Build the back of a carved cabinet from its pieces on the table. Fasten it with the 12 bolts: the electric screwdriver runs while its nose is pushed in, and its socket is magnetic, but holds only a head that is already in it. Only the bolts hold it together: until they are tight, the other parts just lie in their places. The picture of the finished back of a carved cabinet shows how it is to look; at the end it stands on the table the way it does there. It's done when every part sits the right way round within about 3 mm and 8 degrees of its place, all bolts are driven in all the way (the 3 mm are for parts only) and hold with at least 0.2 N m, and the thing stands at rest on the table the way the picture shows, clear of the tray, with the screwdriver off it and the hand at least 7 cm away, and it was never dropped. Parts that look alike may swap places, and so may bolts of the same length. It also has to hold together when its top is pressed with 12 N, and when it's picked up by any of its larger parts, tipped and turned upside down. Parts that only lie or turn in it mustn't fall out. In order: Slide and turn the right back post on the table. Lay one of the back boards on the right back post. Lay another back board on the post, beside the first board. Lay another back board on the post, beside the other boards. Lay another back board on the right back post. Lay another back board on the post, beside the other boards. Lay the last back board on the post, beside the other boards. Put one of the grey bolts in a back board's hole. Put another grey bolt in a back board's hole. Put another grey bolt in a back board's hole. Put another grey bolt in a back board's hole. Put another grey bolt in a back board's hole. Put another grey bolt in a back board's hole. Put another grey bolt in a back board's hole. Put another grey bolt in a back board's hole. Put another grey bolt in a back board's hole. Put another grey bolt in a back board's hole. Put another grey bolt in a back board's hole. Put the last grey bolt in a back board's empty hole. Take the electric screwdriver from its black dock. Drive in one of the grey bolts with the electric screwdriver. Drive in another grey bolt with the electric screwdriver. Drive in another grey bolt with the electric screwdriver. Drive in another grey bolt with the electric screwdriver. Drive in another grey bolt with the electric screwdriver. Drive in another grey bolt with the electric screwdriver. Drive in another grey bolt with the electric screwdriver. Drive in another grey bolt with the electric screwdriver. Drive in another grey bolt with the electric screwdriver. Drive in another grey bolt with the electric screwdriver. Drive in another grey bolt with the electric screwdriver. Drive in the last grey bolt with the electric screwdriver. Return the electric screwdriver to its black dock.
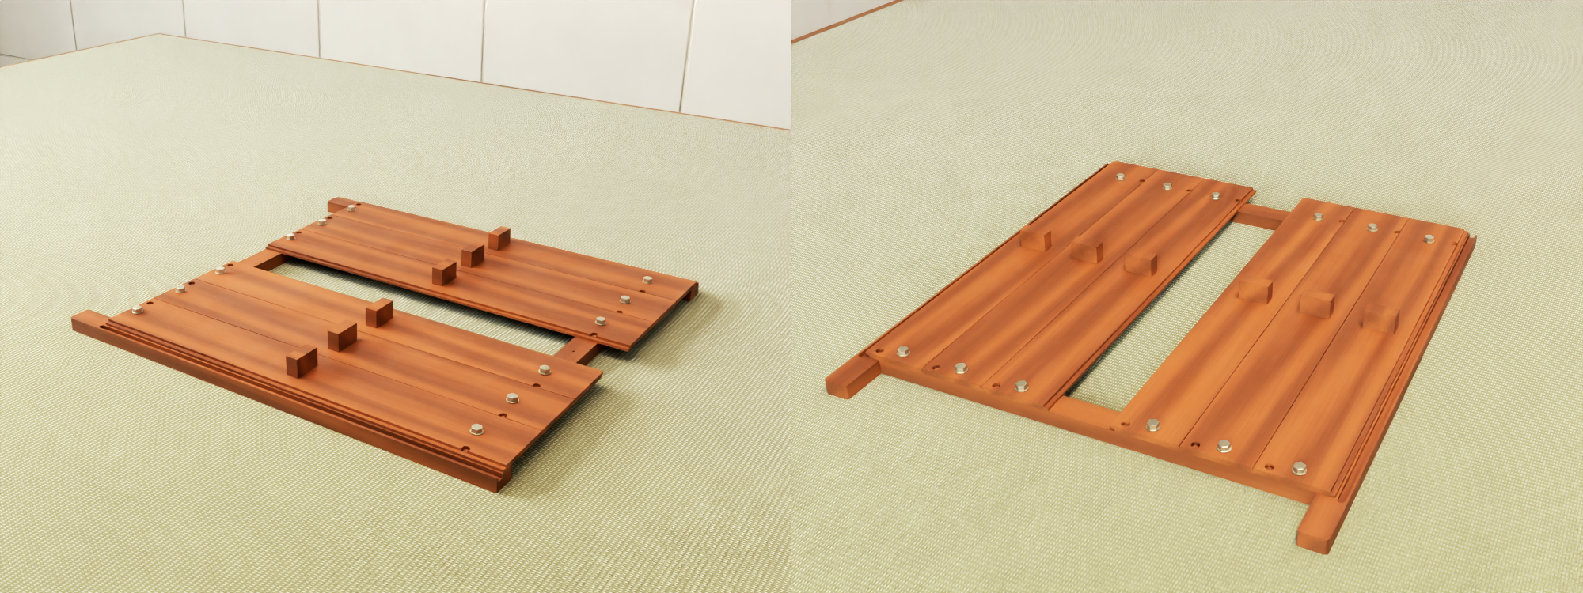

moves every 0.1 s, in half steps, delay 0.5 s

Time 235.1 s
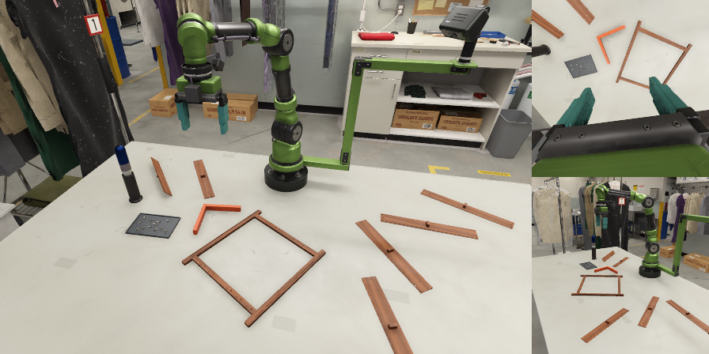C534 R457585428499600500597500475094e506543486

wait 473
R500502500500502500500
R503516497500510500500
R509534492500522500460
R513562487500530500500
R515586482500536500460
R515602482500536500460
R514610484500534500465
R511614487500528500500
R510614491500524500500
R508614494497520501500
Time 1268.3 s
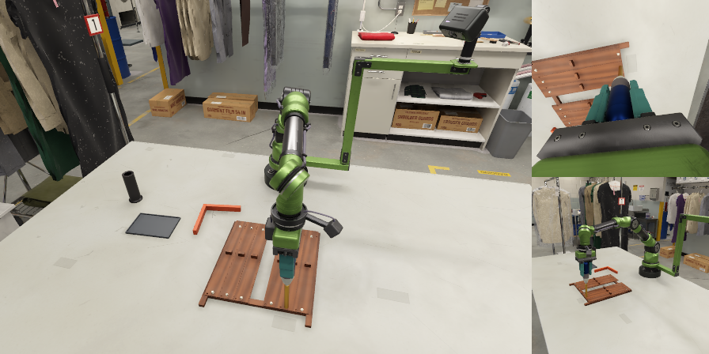C534 R507636358501600497478497402034e515571437

hold
hold
hold
hold
hold
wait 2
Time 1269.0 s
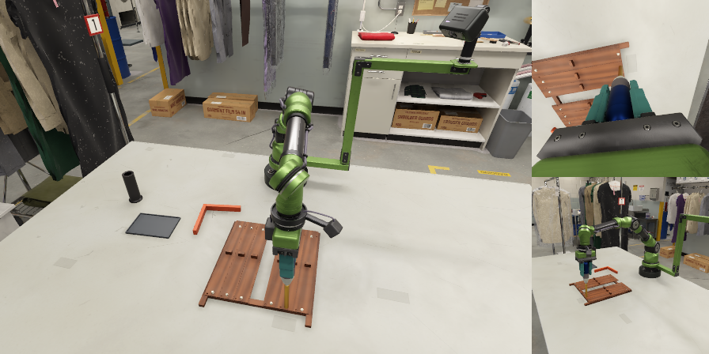C534 R507636358501600497478497402034e517571436

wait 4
R499514502
R499500497
R491494501498500493500
R477498511491500484500
R468504519485500476500
R463508521483500471500
R462510523481500470500
R464512524481500470500
R465514522481500470500
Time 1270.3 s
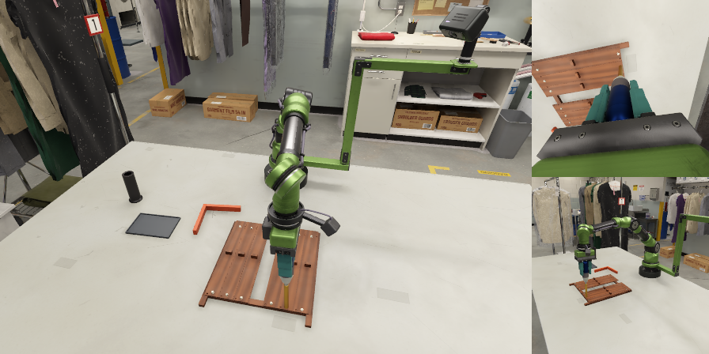C534 R506635358505600496478497402034e516572436

R465518522483500471500
R475510517488500481500
R489498509494500492500
R499486502
R500480500
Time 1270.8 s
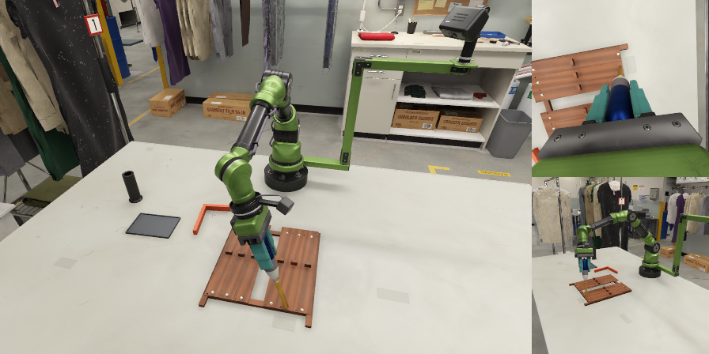C534 R496637364532592479476486404034e504562446

R503472497506500508500
R506464494512500519500
R516464491521500532500
R519472488526500541500
R522482484526502541500
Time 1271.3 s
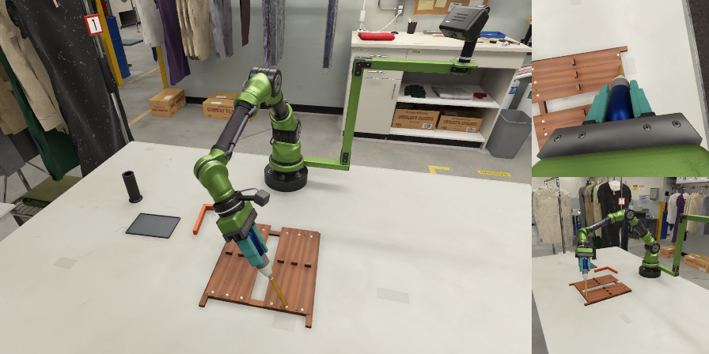C534 R492637367543586472474482405034e496561450

R520490486524502536500
R515500488518500527500
R509508492511500518500
R505510498505500510500
hold
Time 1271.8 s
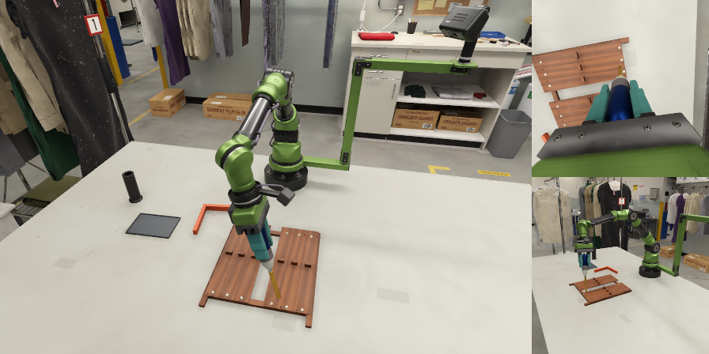C534 R495630365520597487478492403034e505561447

hold
hold
hold
hold
hold
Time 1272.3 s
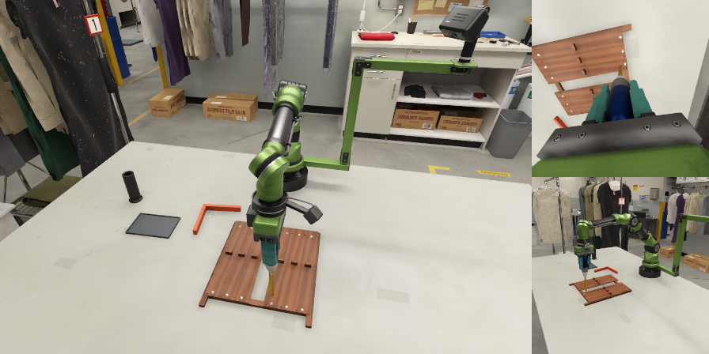C534 R498631363501600499478499403034e513568439

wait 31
R500500494
R499502485
R498504480
R500504483
R499506489
R500506494
R499506497
R500504500
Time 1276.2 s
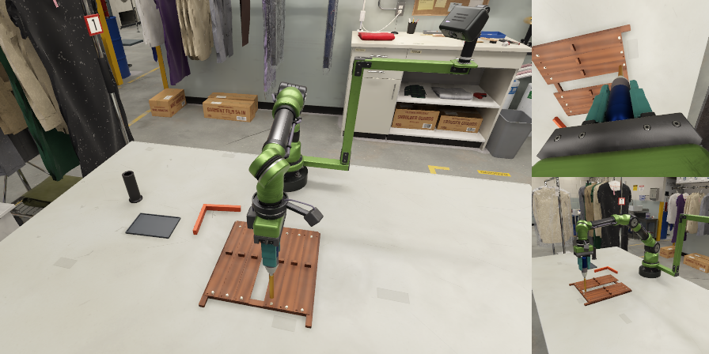C534 R498631362501600499478499403034e513569438

R501506503
R501510503
R501514503
R501516503
R501518503
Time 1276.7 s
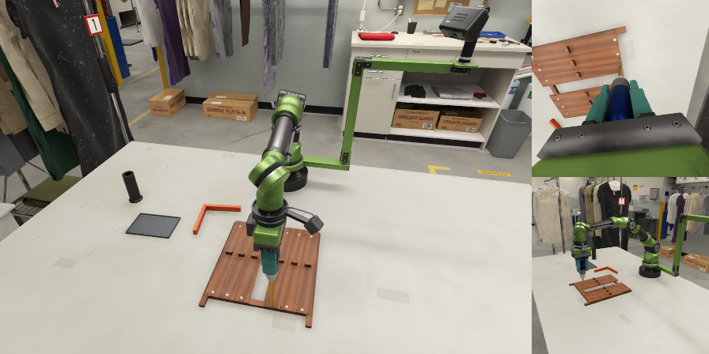C534 R498633359501600499478499403034e512573435

R503518503
R506520502
R505520498499500496500
R500522500
hold
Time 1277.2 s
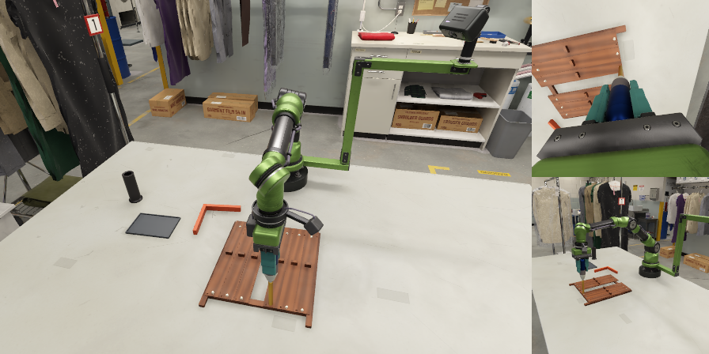C534 R498634359500600498478498403034e512572436

hold
hold
R501518503
hold
hold
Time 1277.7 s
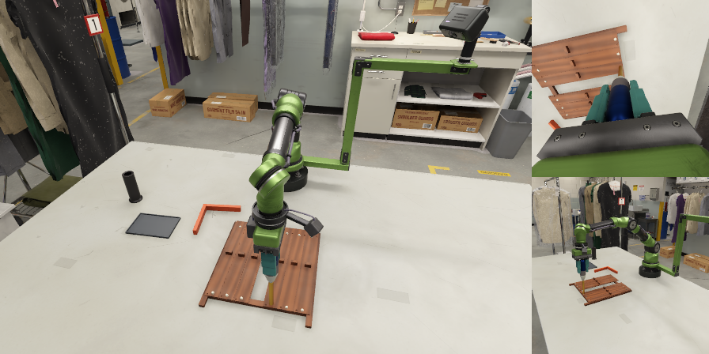C534 R498635359501600499477499403034e512572436

R502518501
hold
R501518503
R501520503
hold
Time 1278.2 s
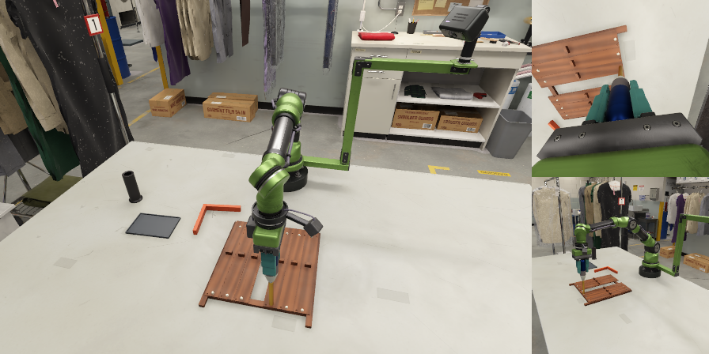C534 R498635359501600498477499403034e512572436

hold
hold
hold
R501520503
hold
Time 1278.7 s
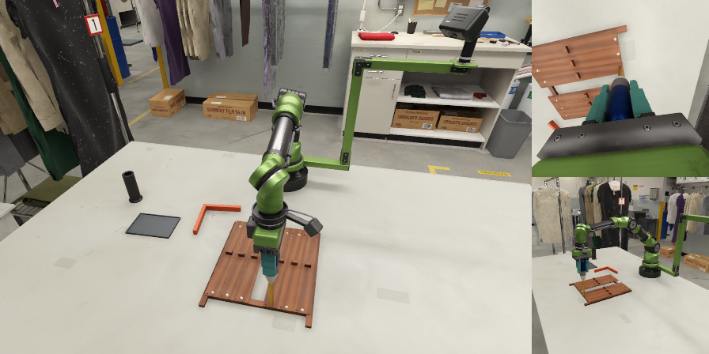C534 R498635359501600498477499403034e512572436

hold
hold
hold
R502520501
hold
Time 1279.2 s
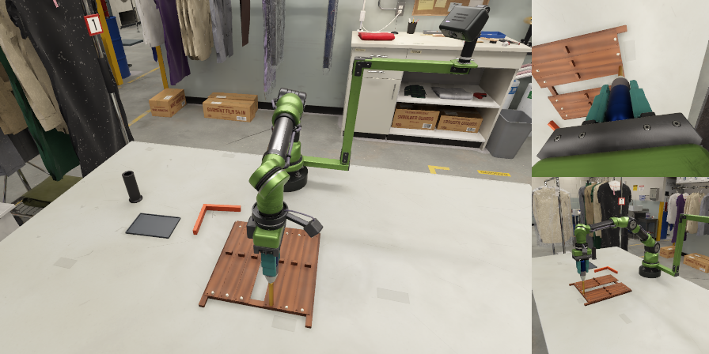C534 R498635359501600498477499403034e512572436

R501520503
hold
hold
hold
hold
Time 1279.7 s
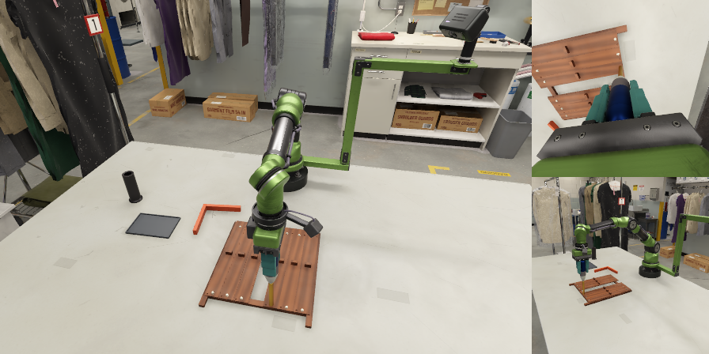C534 R498635359501600498477499403034e512572436

hold
hold
Re510506495
hold
hold
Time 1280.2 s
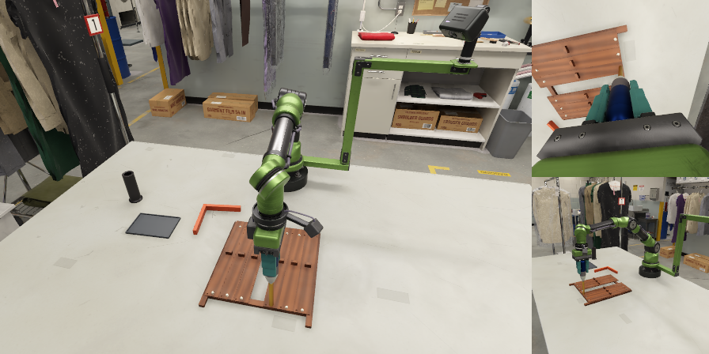C534 R498636359501600498478499402034e513572436

hold
hold
hold
hold
hold
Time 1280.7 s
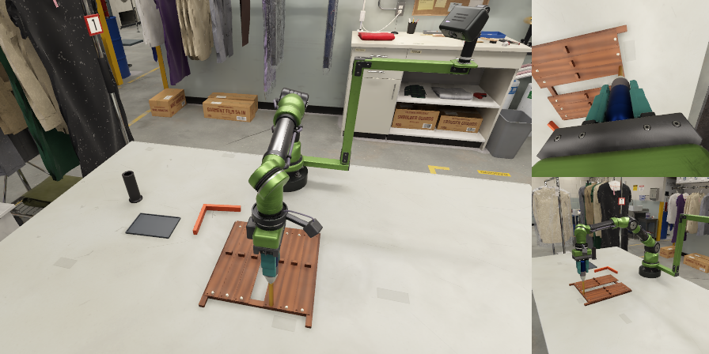C534 R498636359501600498477499403034e514572436

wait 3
R500512500
R499500497
R492494499498500493500
R479498505493500483500
R468502512488500475500
R463506517485500469500
R460508518486500468500
R461510516486500468500
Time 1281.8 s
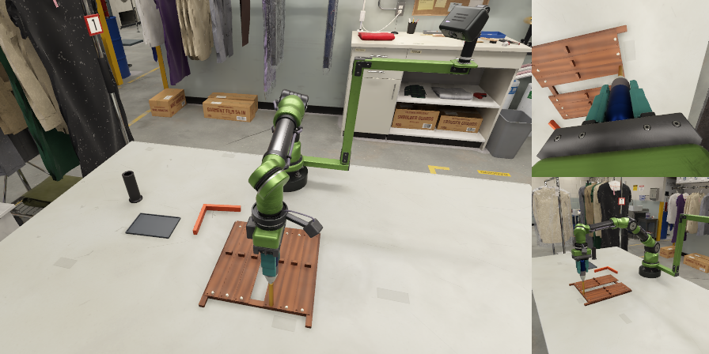C534 R498635359502600499477500403034e513573435

R461514516486500468500
R463516517486500468500
R470512513488500475500
R485500507494500487500
R495486502
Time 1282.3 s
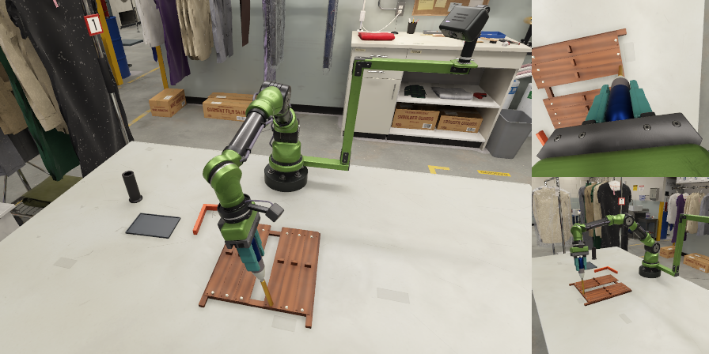C534 R488636363528595488477495403034e502568440

R500480500
R498476499502500507500
R496468501507500517500
R493466502513500530500
R493472502519502543500
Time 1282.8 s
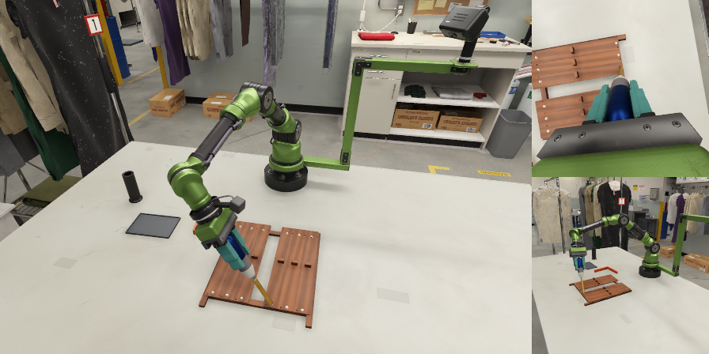C534 R481638366547586480476490403034e490569443

R496480501522502548500
R497486501519500543500
R497496501514500532500
R498506499509500522500
R500510500505500510500
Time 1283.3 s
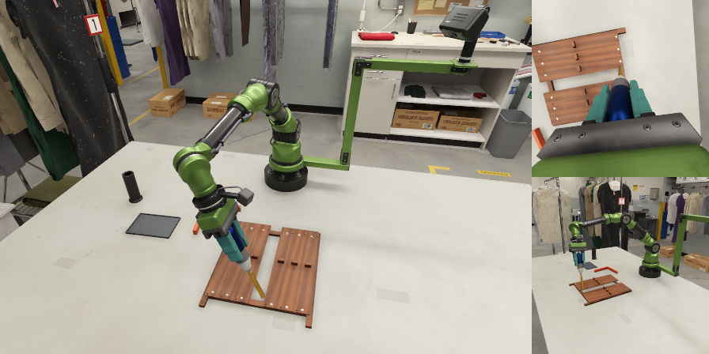C534 R480631366533593486477493403034e494567444

hold
hold
hold
hold
hold
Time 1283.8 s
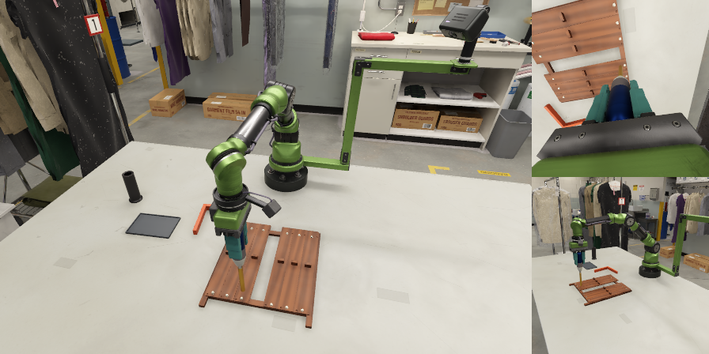C534 R480630367502600499477500403034e505568440

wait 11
R500498500499500502500
hold
hold
hold
hold
hold
hold
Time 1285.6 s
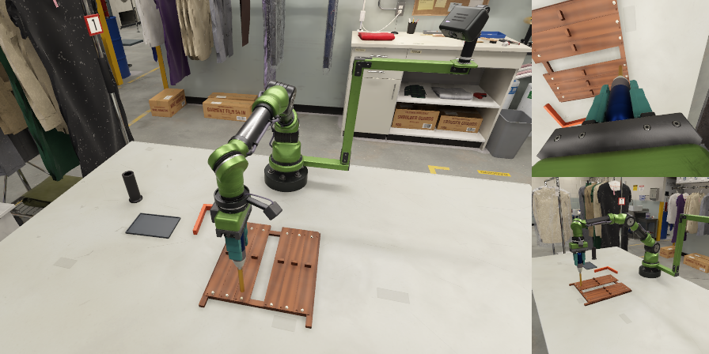C534 R480631367502600499477499403034e506568440

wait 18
R498502493
R497504484
R498506482
R498506487
R498506493500500500500
R499506497
R500506500
R501506503
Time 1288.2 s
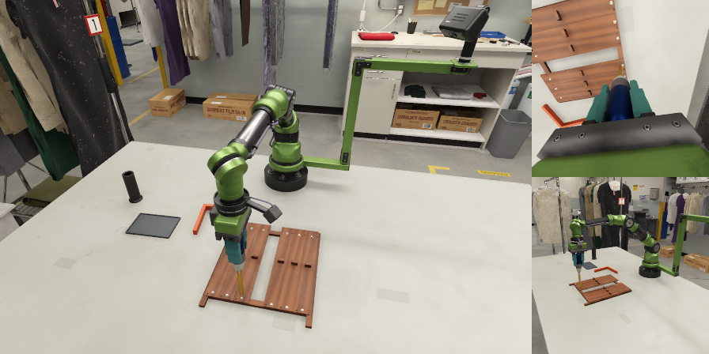C534 R479631364502600499477499403034e505570438

R501508503
R501512503
R501514503
R501516503
R501518503
